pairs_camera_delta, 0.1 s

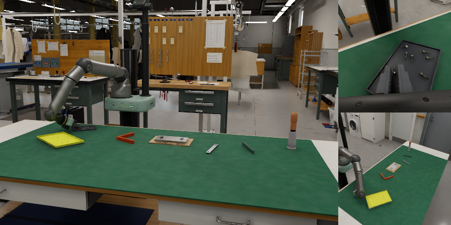R -581 89 2154, 55 33 77, 78 13 -62, 11. Base. Camera 532, 1 -98 -20

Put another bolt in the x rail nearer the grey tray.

position x=+0 y=+2 z=+0 grip=-11
